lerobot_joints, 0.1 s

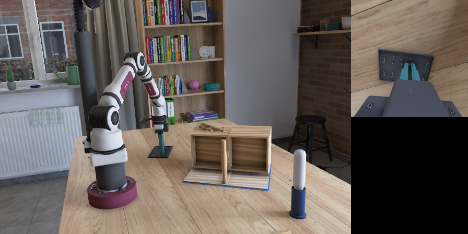R joints -55 50 91 -13 44 67, 262 365 15, 2 -1 -100, -38 -93 0, 6. Camera -18 -1036 523, 24 94 -23, 96 -26 -6
{"j1.pos": -54.9, "j2.pos": 50.2, "j3.pos": 91.4, "j4.pos": -13.0, "j5.pos": 44.2, "j6.pos": 67.0, "grip.pos": 8}

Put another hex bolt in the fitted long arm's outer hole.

{"j1.pos": -54.8, "j2.pos": 50.1, "j3.pos": 91.4, "j4.pos": -13.1, "j5.pos": 44.4, "j6.pos": 66.8, "grip.pos": 0}
